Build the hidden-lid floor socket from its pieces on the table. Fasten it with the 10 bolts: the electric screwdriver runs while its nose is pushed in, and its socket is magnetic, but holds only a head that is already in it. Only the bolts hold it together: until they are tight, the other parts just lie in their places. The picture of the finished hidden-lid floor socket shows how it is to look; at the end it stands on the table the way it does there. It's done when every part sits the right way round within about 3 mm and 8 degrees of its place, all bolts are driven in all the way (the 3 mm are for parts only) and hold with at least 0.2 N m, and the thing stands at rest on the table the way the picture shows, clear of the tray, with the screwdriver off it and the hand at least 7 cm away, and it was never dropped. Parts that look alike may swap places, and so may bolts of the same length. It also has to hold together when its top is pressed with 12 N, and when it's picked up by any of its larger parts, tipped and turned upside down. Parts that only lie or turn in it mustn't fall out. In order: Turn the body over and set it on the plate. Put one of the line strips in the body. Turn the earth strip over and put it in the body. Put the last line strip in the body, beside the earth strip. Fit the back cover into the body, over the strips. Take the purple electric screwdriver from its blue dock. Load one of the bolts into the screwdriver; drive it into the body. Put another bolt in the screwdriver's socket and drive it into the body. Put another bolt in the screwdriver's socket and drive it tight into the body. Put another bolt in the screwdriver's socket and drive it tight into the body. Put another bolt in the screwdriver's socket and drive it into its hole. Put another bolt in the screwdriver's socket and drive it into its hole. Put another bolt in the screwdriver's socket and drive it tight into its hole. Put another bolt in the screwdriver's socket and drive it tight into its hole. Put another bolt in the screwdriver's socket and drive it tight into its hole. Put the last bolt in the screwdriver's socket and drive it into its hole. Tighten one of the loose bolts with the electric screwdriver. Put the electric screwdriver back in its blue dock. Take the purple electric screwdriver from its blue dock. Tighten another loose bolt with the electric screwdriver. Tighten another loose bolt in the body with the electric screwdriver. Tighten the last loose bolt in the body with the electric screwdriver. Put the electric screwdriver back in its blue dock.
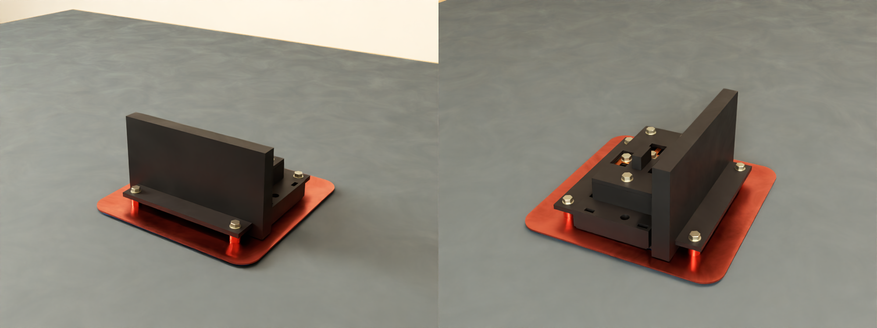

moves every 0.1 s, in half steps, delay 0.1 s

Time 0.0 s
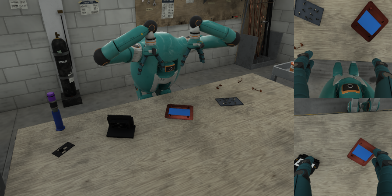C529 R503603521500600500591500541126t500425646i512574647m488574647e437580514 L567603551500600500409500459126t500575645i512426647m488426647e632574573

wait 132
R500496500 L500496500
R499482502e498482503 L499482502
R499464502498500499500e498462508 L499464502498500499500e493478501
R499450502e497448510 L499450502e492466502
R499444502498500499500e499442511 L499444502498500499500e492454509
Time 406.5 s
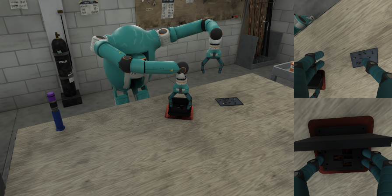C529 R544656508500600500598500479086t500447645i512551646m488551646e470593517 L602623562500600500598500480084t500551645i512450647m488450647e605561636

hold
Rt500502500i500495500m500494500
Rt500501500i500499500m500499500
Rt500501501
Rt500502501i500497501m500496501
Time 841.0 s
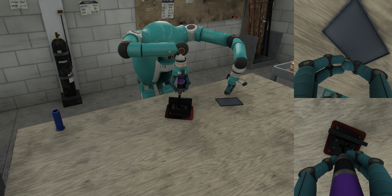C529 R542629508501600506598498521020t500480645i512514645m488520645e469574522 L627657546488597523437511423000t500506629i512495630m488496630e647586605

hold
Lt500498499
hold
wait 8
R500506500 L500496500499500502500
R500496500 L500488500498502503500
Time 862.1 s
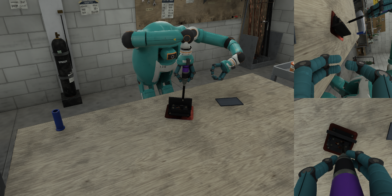C529 R547615507501600507598498520020t500481645i512515646m488520645e475561524 L606631563418544464450414508007t500513629i512489631m488489631e660601657

R488534480 L587472538550478464500
R497524494 L588472536546474464500
R500514500 L586472535542472462500
L583472536541470461500
L584474538539466460500
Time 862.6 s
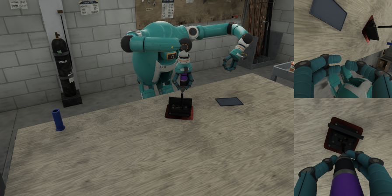C529 R545622503500600506598498520020t500481645i512515646m488520645e474566523 L631624573447582477429443460007t500513630i512489631m488489631e662574661

L582476537535466458500
L580476538534466457500
L573482534528466458500
L556498527522470464500
L538512519516478472500
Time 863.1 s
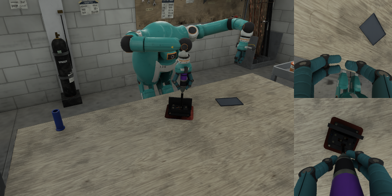C529 R545622503500600506598498521020t500481645i512515646m488520645e474566523 L653618584488599494435488425007t500513630i512489631m488488631e661565662

L520520509509488484500
L507520504505494491500
L502512501
L500504500
hold
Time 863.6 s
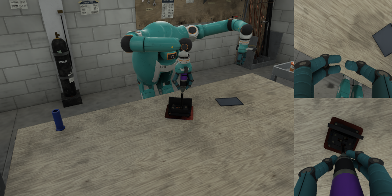C529 R545622503500600506598498521020t500481645i512515646m488520645e474565523 L657622586500600500441500419007t500513630i512489631m488488631e661567661

hold
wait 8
R499500502
hold
R499504502
R499506502e500496500
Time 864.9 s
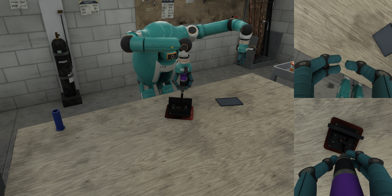C529 R545623503500600506598498521020t500481645i512515646m488520645e473566523 L657623586499600500441500419007t500513630i512489631m488488631e661567661

R499506502
R499502502
R500504500
R501504498
R500498500
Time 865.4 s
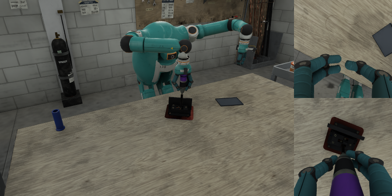C529 R545624503501600506598498520020t500481645i512514646m488520645e473566523 L657622586500600500441500419007t500513630i512489631m488488631e661567661

hold
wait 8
R501500498
R499500497
hold
R498498499
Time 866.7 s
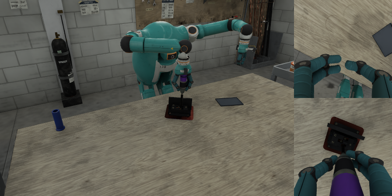C529 R544625503500600506598498520020t500481645i512514646m488520645e473566523 L657623586499600500441500419007t500513630i512489631m488488631e661567661

R498498499
hold
R501496503
hold
hold
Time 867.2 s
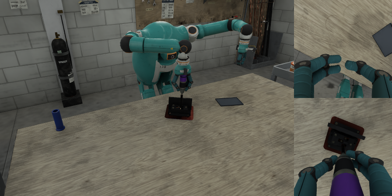C529 R544625503500600506598498520020t500481645i512514646m488520645e473566523 L657623586499600500441500419007t500513630i512489631m488488631e661567661

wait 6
R501500498
hold
R502498501
R502496504
R502496504
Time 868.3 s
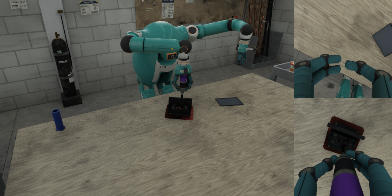C529 R545625503500600506598498520020t500481645i512514646m488520645e473566523 L657623586499600500441500419007t500513630i512489631m488488631e661567661

R501498503
R498500503
R496500502
R496498500
R497498498
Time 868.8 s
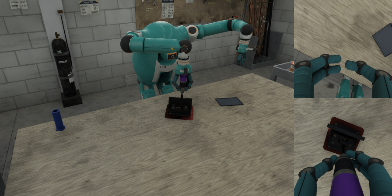C529 R544625504500600506598498520020t500481645i512514646m488520645e473566523 L657623586499600500441500419007t500513630i512489631m488488631e661567661

R499498497
R502498497
R504496498
hold
hold
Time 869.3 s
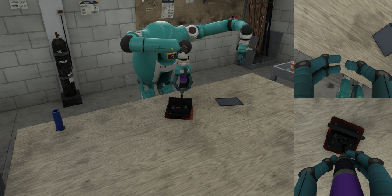C529 R544625503500600506598498520020t500481645i512514646m488520645e473566523 L657623586499600500441500419007t500513630i512489631m488488631e661567661

R499498502
hold
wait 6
R500500500
R502502501
R500504500
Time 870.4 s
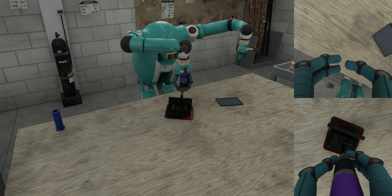C529 R544625503500600506598498520020t500481645i512514646m488520645e473566523 L657623586499600500441500419007t500513630i512489631m488488631e661567661

R500504500
R500504500
R499504502
R499504502
R500498500
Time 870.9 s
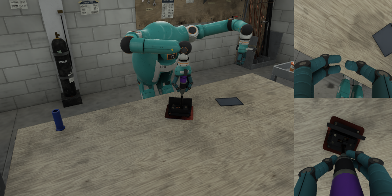C529 R545626503501600506598498521020t500481645i512514646m488520645e473567523 L657622586499600500441500419007t500513630i512489631m488488631e661567661

hold
hold
hold
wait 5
R499498502
R501500503
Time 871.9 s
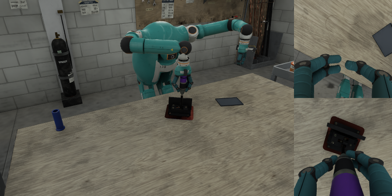C529 R545626503500600506598498521020t500481645i512514646m488520645e473567523 L657623586499600500441500419007t500513630i512489631m488488631e661567661

R501500503
R499500502
R497500501
hold
R498500499
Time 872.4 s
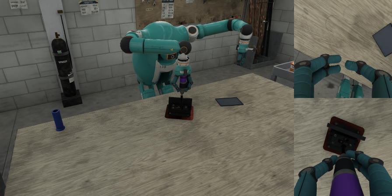C529 R544626503501600506598498521020t500481645i512514646m488520645e473567523 L657623586499600500441500419007t500513630i512489631m488488631e661567661

R499500497
hold
R503500499
hold
hold
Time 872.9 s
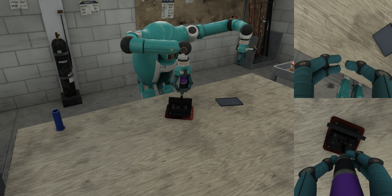C529 R544626503500600506598498520020t500481645i512514646m488520645e473567523 L657623586499600500441500419007t500513630i512489631m488488631e661567661

R501498503
hold
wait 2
R498498499
hold
hold
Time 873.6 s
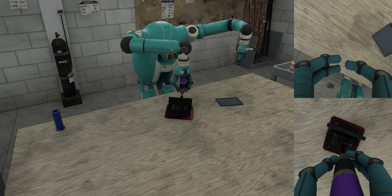C529 R544626503500600506598498521020t500481645i512514646m488520645e473567523 L657623586499600500441500419007t500513630i512489631m488488631e661567661

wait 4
R500500500
R500506500
R500512500
R499514502
R500510500502500501500
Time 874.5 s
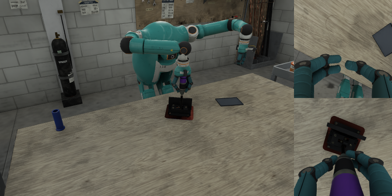C529 R544627503501600506598498520019t500481645i512514646m488520645e473567522 L657622586500600500441500419007t500513630i512489631m488488631e661567661

R500508500
hold
hold
hold
R499510502e498526496
